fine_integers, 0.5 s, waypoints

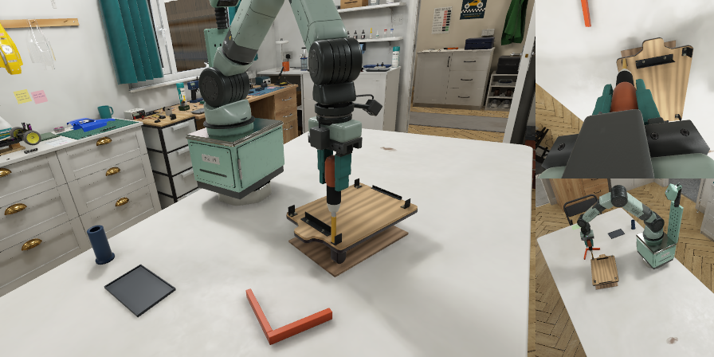R 457 -225 238, 0 0 -100, -94 35 0, 34. Camera 717 -763 517, -57 71 -41, 80 59 -8
45660,-22505,23829,-17970,25757,54,3399

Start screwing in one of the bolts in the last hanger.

45633,-22433,23663,-17973,25763,-12,2399
